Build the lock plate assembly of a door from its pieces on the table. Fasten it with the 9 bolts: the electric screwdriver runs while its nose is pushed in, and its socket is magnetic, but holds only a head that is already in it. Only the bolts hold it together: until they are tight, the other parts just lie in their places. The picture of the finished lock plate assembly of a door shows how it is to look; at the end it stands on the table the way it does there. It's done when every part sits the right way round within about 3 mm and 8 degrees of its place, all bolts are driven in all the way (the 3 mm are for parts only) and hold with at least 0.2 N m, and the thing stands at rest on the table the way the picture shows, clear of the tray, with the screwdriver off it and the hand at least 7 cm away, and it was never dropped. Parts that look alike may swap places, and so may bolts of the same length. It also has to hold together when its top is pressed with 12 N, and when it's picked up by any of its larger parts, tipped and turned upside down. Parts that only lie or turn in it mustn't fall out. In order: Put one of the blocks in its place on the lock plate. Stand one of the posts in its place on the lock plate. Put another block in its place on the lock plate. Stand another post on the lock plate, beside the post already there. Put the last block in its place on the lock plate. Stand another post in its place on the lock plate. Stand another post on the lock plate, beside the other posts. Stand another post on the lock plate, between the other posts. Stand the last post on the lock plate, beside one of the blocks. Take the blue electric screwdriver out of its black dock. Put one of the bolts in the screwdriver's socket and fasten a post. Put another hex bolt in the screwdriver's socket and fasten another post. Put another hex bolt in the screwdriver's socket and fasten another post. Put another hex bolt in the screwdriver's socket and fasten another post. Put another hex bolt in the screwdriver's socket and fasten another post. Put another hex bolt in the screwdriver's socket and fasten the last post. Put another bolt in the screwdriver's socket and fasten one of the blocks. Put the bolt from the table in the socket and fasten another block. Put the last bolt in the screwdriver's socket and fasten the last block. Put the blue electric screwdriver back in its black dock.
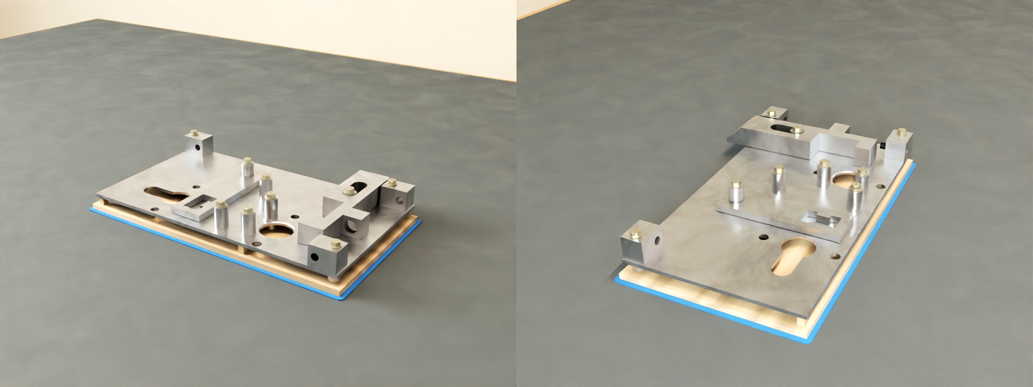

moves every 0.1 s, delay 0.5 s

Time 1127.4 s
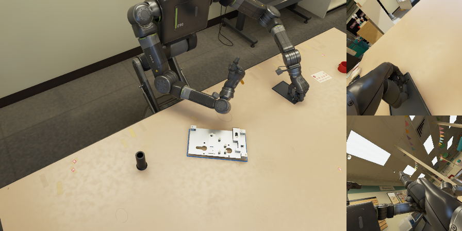C550 R568699501479463590580441494000t567594579i522533569m505528564r489525560l473539573e494733499 L660764499500600500444500583000t518462607i519445609m506457574r490460566l479461560e632703595

Li500503499m500500497r500500497
Lm500500497l500499498
L499500501r500499498
Lm500500498l500499498
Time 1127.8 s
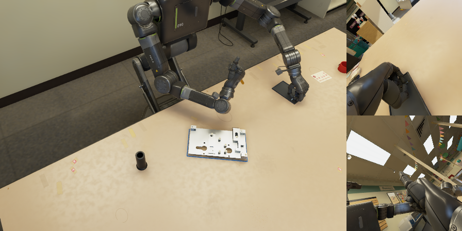C550 R568699501479463590580441494000t567594579i522533569m505528564r489525560l473539573e494734499 L660764499500600500444500583000t518462606i519447608m506457574r490460565l479461559e632703595

hold
Lr500499499
hold
hold
